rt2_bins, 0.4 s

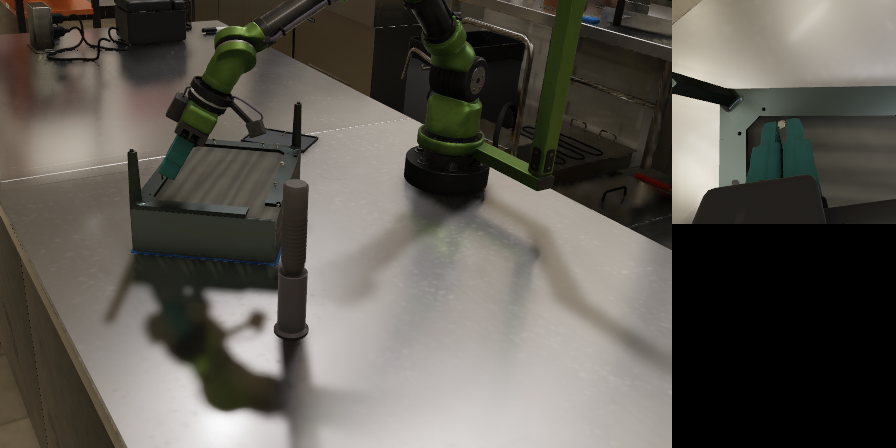R 583 0 122, 44 -20 -88, -45 -89 -2, 6. Camera 977 1098 604, -49 -75 -44, -85 52 5

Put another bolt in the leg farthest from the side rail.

0 144 135 121 123 126 143 255
